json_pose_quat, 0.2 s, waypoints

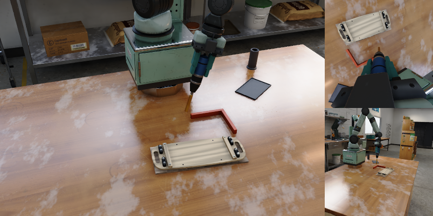R 311 38 996, 11 -29 -95, -28 -93 25, 36. Camera 1178 -361 1541, -77 24 -59, 30 95 0
{"arm": {"position": [0.311, 0.038, 0.996], "rotation": [0.140, 0.979, -0.131, 0.075], "gripper": 0.036}}

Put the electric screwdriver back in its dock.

{"arm": {"position": [0.279, 0.078, 1.010], "rotation": [0.123, 0.983, -0.117, 0.071], "gripper": 0.027}}
